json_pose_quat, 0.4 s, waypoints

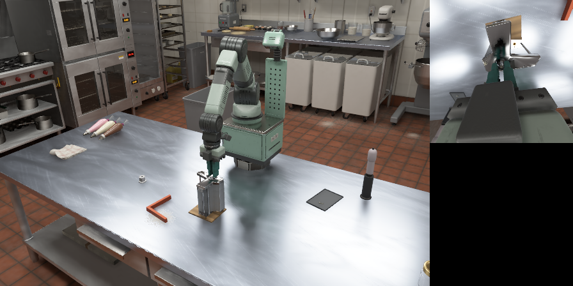R 461 90 187, 0 0 -100, -1 -100 0, 14. Camera 1507 891 947, -72 -54 -43, -59 81 -4
{"arm": {"position": [0.461, 0.090, 0.187], "rotation": [0.000, 1.000, -0.003, 0.000], "gripper": 0.014}}

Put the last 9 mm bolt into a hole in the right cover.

{"arm": {"position": [0.461, 0.090, 0.183]}}
